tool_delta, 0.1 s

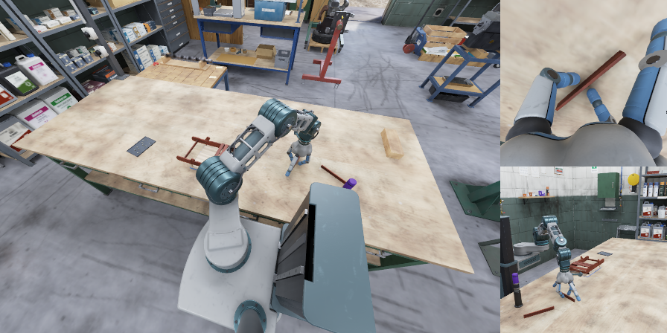R 267 757 589, -1 100 0, 83 1 -56, 25, tips 0 -22 158, 124 0 138, 0 22 158, -124 0 138. Base. Head -75 54. Camera 778, 0 81 59, 100 0 0

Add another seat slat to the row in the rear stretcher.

R500500500500500500490t500505500i499500500m500494500r501500500 B500500500
